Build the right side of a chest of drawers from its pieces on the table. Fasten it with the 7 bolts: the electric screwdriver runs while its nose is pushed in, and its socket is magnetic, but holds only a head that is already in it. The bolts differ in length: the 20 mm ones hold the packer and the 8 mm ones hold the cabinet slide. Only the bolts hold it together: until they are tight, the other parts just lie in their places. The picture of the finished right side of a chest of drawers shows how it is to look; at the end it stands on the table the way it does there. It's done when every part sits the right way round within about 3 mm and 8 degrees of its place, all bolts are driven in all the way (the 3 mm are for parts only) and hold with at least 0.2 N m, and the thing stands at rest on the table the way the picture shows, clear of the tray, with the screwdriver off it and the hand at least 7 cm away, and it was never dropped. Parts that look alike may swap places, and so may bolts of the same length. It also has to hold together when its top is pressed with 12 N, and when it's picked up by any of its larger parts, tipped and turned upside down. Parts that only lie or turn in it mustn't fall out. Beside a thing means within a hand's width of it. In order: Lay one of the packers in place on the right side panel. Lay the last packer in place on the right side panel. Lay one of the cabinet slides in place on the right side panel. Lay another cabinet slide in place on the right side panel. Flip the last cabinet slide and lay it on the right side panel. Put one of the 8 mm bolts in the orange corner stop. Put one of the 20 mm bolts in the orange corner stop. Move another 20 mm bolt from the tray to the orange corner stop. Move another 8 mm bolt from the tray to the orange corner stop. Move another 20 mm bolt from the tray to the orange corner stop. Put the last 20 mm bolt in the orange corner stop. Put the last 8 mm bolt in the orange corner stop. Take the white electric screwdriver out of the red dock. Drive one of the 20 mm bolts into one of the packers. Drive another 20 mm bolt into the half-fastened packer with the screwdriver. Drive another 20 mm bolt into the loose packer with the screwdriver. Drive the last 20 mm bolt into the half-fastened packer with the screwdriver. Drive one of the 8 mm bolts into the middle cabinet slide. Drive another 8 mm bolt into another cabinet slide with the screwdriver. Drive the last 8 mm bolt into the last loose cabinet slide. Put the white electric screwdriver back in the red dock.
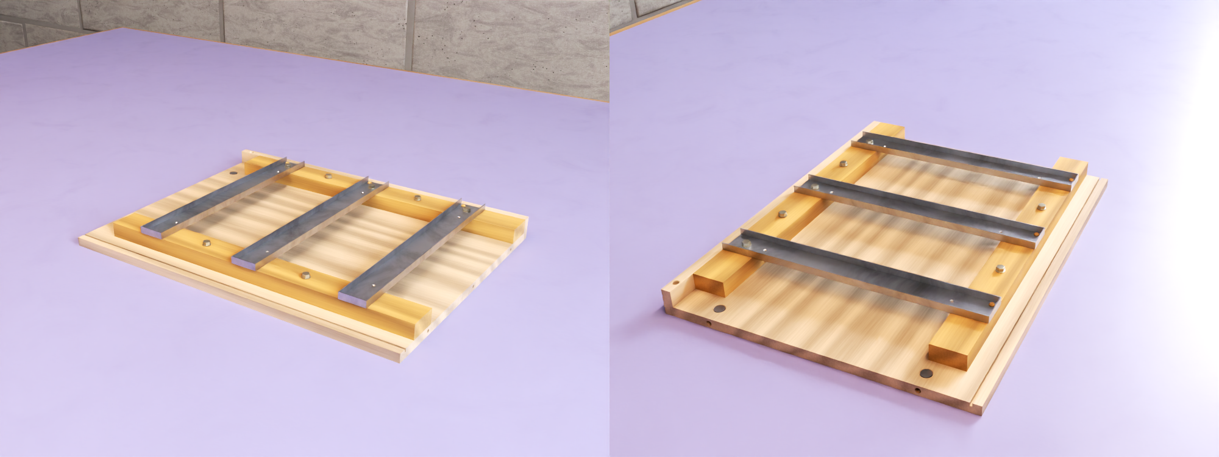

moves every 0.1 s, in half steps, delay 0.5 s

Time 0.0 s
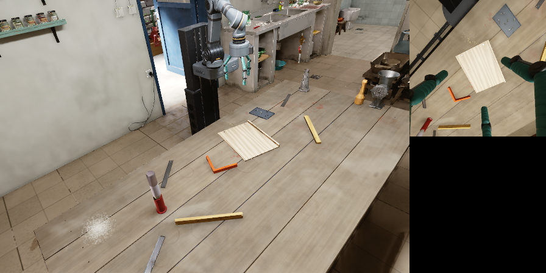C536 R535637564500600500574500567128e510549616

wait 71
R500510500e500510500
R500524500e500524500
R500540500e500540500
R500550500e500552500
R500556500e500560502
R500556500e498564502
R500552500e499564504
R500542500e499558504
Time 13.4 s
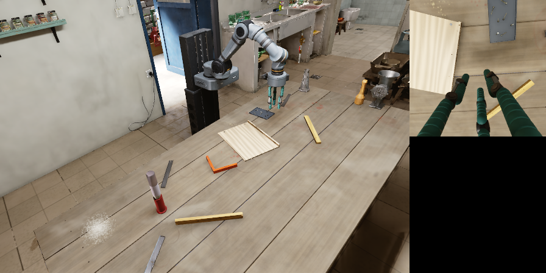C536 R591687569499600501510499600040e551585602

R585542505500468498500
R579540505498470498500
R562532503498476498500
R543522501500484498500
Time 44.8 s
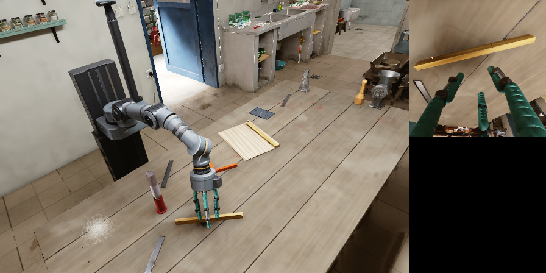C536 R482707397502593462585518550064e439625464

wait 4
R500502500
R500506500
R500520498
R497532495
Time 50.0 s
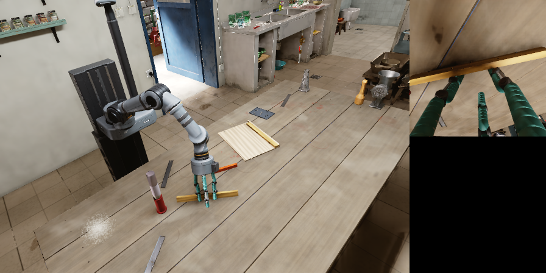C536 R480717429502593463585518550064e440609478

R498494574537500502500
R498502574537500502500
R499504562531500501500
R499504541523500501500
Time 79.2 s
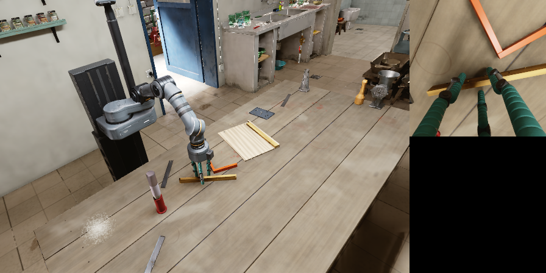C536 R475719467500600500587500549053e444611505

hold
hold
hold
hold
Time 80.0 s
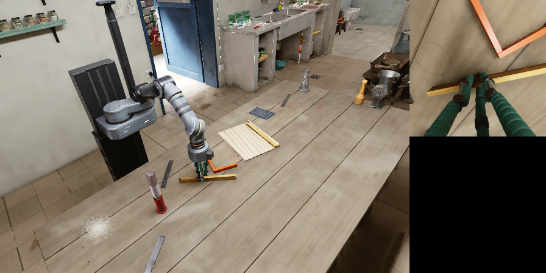C536 R475719467500600500587500549021e444611505

hold
R500498498506500501500
R499498496515500501500
R501498494525500501500
R500500492533500499500
R500500490536500498500
R500500492538502498500
R500500492537502500500
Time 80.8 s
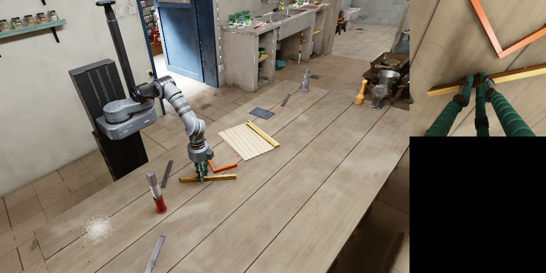C536 R475718467500600501587499549021e444612504

R500500490537500500500
R500500490536500498500
R500502492532502497500
R499500496518502498514
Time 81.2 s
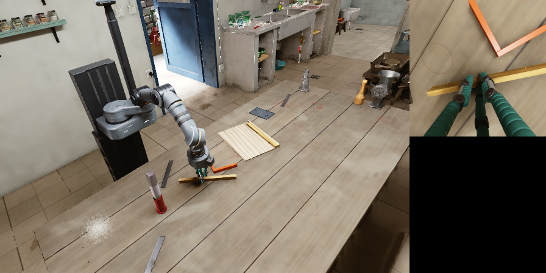C536 R475718465500596526587487548021e444619485

R500498502498502498507
R501498506484500500510
R501500504480500500500
R500502498480500500507
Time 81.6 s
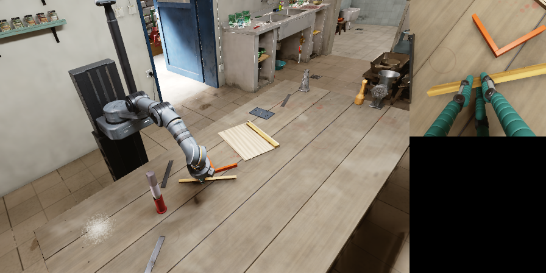C536 R475718463500586551587475543021e441634467

R499502496480500500500
R500502500480500500504
R500502502478500501500
R500502502478500501503
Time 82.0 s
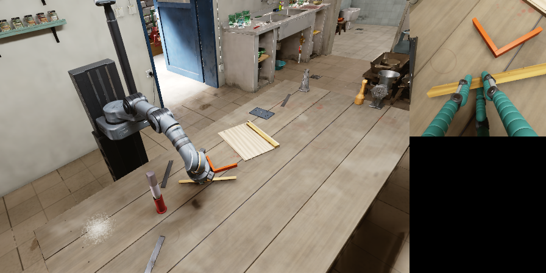C536 R475718464500587549587475543031e442629471

R500502502480500500500
R500504500480500502503
R500506500480498502500
R500506502480498500503e502490547
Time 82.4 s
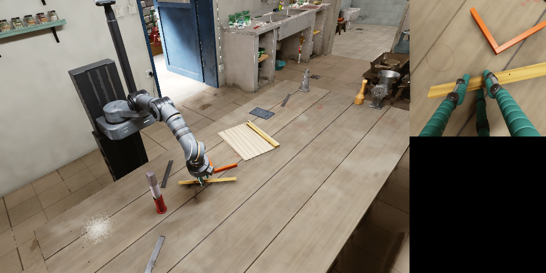C536 R475718463501594535587482546040e443621481

R500506502480500500500
R500506500480500500503
R500508500480500502500
R500506500484500502500
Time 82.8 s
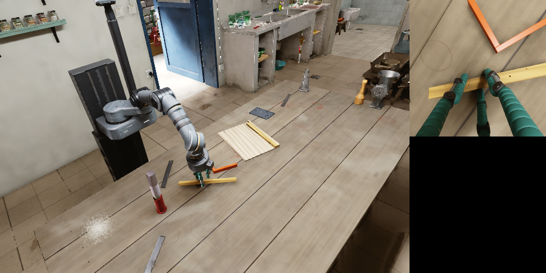C536 R475719464501597522587489547049e444617488

hold
hold
hold
hold
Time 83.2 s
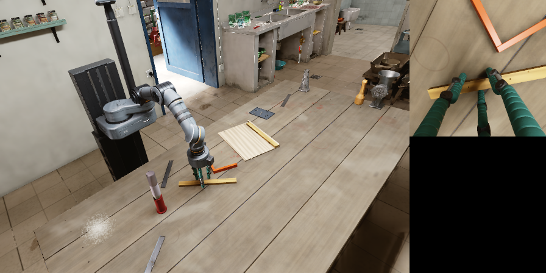C536 R475721464501600506587497549055e444615499

hold
hold
hold
hold
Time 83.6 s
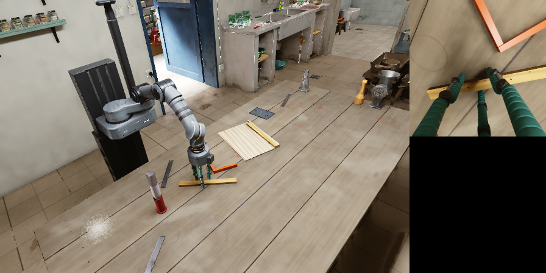C536 R475721464500600500587500549056e444614501

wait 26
R500498498
hold
R500498498
R500498498500500500474
hold
hold
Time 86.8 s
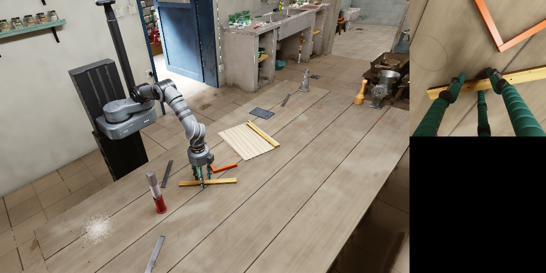C536 R475721464500600500587500549056e444614501

hold
hold
hold
hold
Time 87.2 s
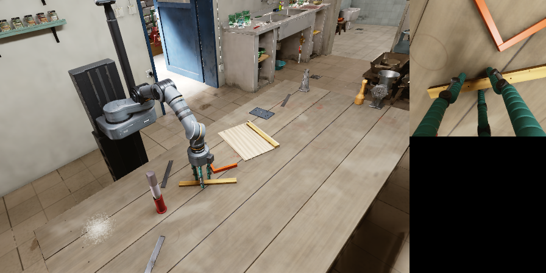C536 R475721463500600500587500549053e444614501

hold
hold
hold
R500500500500500500490
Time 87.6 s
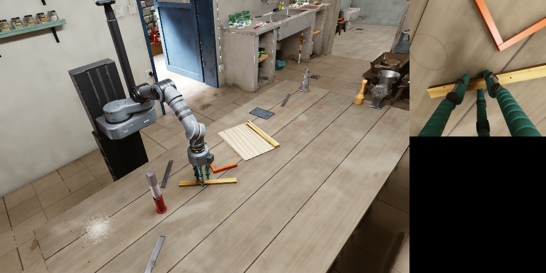C536 R475721463500600500587500549038e444614501

hold
hold
hold
hold
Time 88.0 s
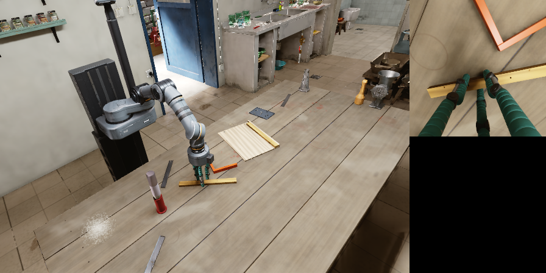C536 R475721463500600500587500549037e444614501

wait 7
R500496500
R500490500
R500482500
R500472500
R500460500
R502450502500498500500
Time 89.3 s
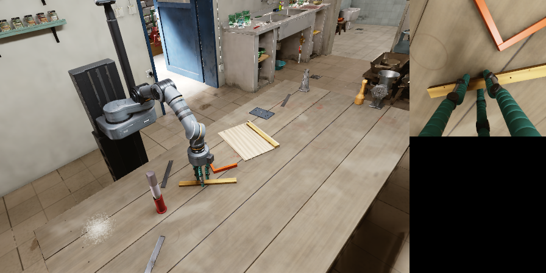C536 R475721463500600500587500549037e444614501

R508450510500490500500
R517456523500480500500
R529468537500468502500
R540484549500456502500
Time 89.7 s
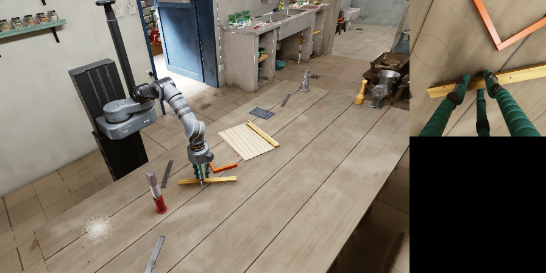C536 R475717463500600500587500549037e443611502

R546496557500446500500
R551502564500440500500
R552504566502438500500e527508539
R552504566502438500500
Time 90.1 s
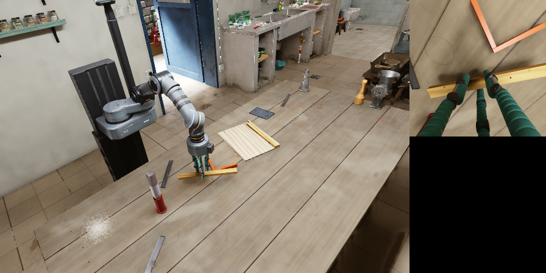C536 R477706467500600500581500558037e444604507

R554504566500440498500
R554504568500440498500
R554504566502438498500
R553504564502438500500
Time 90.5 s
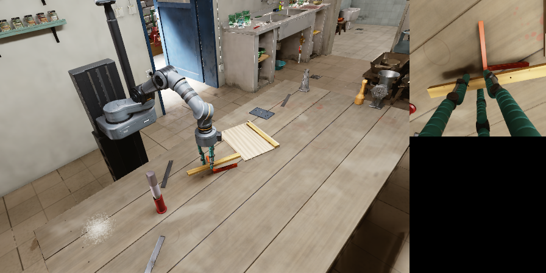C536 R488705479499600500550500586037e449604515

R553504564502438500500
R554504566500438498500
R554504566500440498500
R552504566502440498500
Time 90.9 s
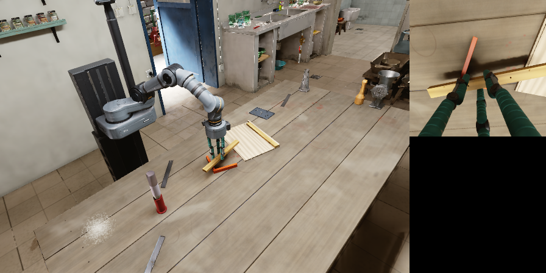C536 R499706494500600500506500600037e456605523

R550506560502442500500
R546508557502446500500e524536525
R538510549502456498500
R526514535500470498500
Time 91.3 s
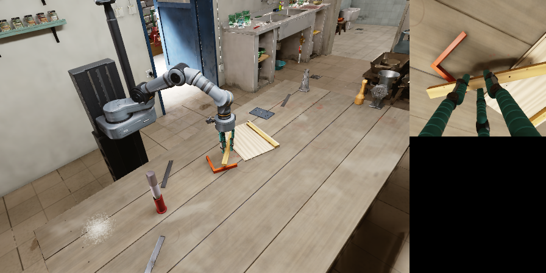C536 R511707508500600500459500591037e463608529

R517518519500482498500
R508524506
R502524502502498500500
R500522500
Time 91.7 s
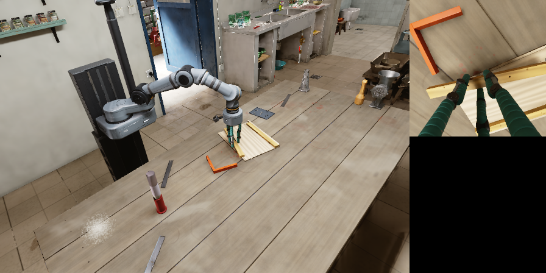C536 R521708521499600500425499567037e468615535

R502518500
R500514500
R500510500
hold
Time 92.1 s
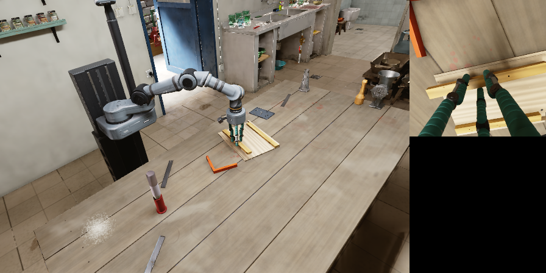C536 R524713525500600500418500557037e470619536

hold
hold
hold
hold
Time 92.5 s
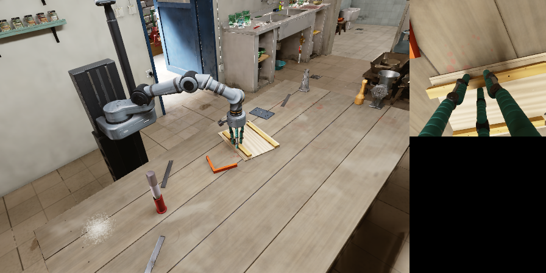C536 R524716525499600502418498557037e471622535

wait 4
R500504502493498497500
R500506502
R500508502
R500512502
R500510502
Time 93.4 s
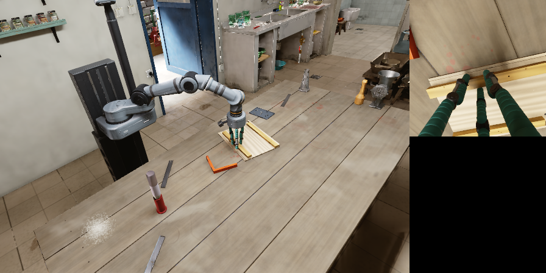C536 R524716525499600502418498557037e471622535

R500500500500500500500
R500500502498500500500
hold
hold
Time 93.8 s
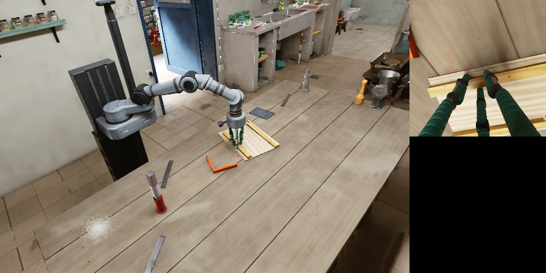C536 R524717525500600501418500557037e471621536

hold
hold
hold
hold
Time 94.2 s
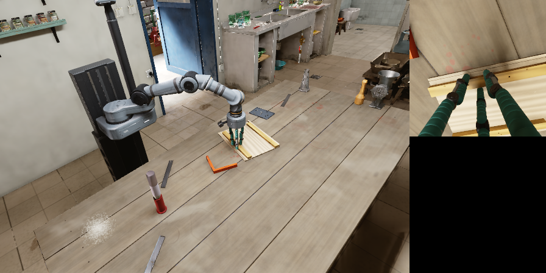C536 R524717525500600500418499557037e471622536

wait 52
R500502502498500498514
R500500502498500498512
hold
R500502500498500500500
hold
hold
hold
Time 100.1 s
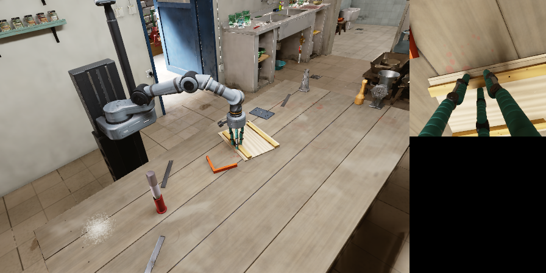C536 R524717525500600500418500557040e471621536

hold
hold
hold
hold
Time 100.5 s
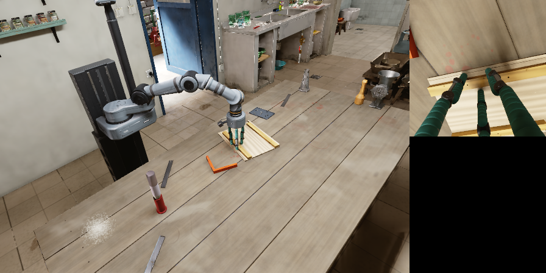C536 R524717526500600499418500557049e471621537

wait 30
R500498500
R500494500
R500490500
R502482500
R502474500
R500468500
R498464498
R500470498
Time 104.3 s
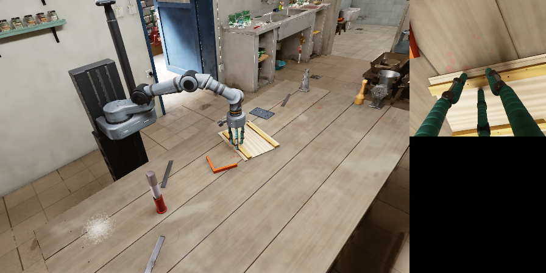C536 R524716526500600499418501557049e470620537

R500476500
R500488500
R500494502
hold
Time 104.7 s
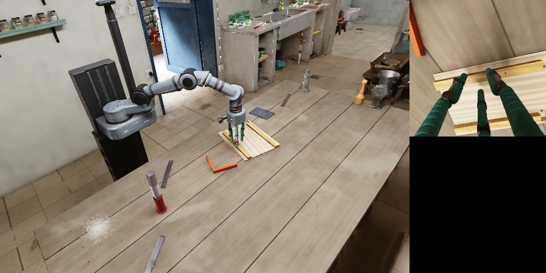C536 R524710526500600499418501557049e469617537

R500500500
hold
hold
hold
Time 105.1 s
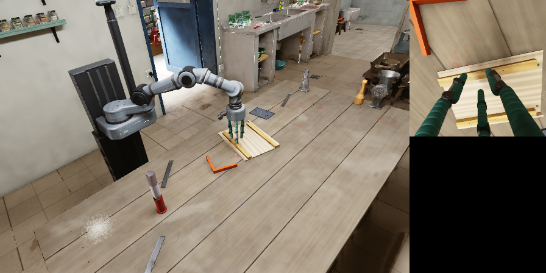C536 R524706525500600499418501557049e469615536

B500497500
B500489500
B500477500
B500465500
B500454500
B500446500
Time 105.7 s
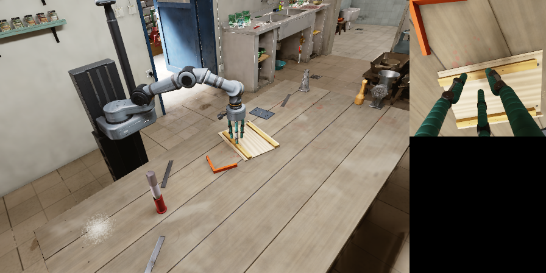C536 R524706525500600499418500557049e469615536

B500440500
B500437500
B500436500
B500437500
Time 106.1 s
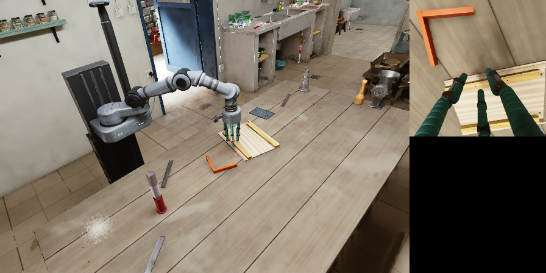C536 R516706518500600499418500557049e462615530

B500441500
B500447500
B500456501
B500466501
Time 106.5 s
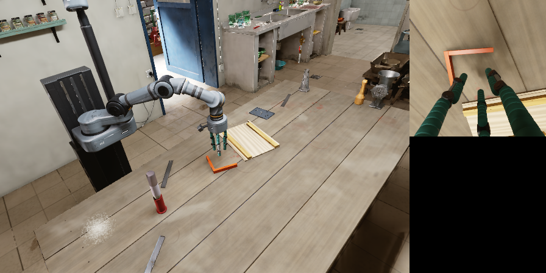C536 R494706498500600499418500557049e438615509

B500477500
B500489500
hold
hold
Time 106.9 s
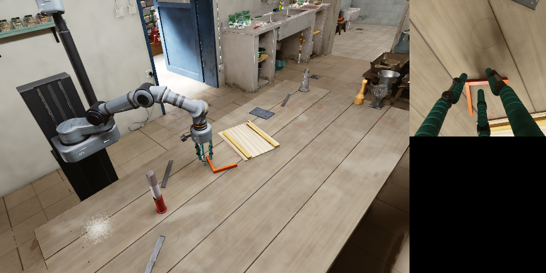C536 R476706482500600499418500557049e421615493

R500500502
hold
hold
hold
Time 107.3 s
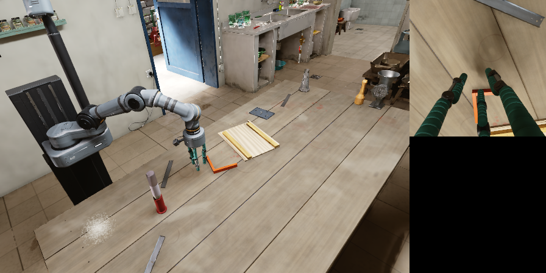C536 R471706478500600499418501557049e416615489

hold
hold
hold
hold
